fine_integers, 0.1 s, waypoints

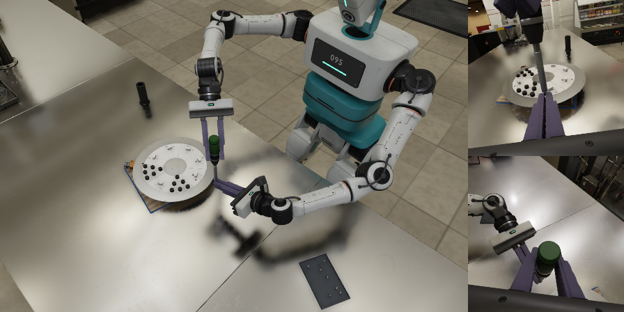R 643 -18 262, 38 59 -71, 84 -54 0, 30. L 633 -19 111, 16 -93 -33, -99 -17 0, 2. Base. Camera 1029 515 1025, -43 -49 -76, -77 64 1
64321,-1773,26218,-22855,-12557,-9456,3007,63252,-1919,11064,16027,-13496,11353,184,0,0,0

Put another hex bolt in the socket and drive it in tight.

64221,-1898,26233,-22863,-12536,-9440,34,63268,-1950,11108,15979,-13527,11372,0,-1,6,-2
